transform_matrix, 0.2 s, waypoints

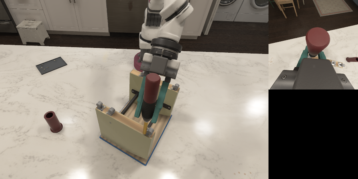R 571 -58 291, 63 -23 -75, -35 -94 0, 30. Camera 796 -96 610, -69 2 -72, -1 100 4
matrix: 0.699 -0.348 0.625 0.571 -0.260 -0.938 -0.230 -0.058 0.666 -0.002 -0.746 0.291; gripper: 0.030

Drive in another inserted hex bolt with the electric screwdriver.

matrix: 0.700 -0.349 0.623 0.571 -0.261 -0.937 -0.231 -0.058 0.664 0.000 -0.747 0.288; gripper: 0.000
